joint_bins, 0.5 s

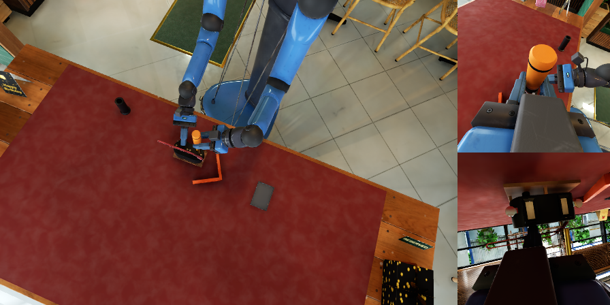R joints -34 13 71 26 -26 150, 572 167 90, 60 63 -49, -73 68 -1, 0. L joints 26 4 111 53 -88 -58, 545 247 234, 61 -59 -53, -70 -72 1, 32. Torso joints 707. Base. Camera 715 544 1154, -24 -20 -95, -78 62 7

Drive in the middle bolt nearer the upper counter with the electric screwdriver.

128 128 128 128 128 128 1 107 132 124 118 143 140 0 128 128 128 128
